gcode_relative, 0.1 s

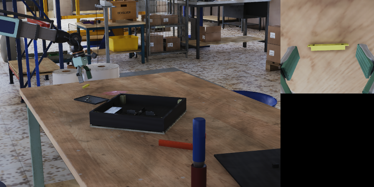R 675 -64 38, 19 -16 -97, -67 -75 0, 91. Base. Camera 24 -2450 583, 36 90 -25, 92 -38 -2

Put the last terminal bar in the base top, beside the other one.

G91 G1 X0.0 Y-0.4 Z-1.4 A-2.5 B-2.9 C0.0 S90.8
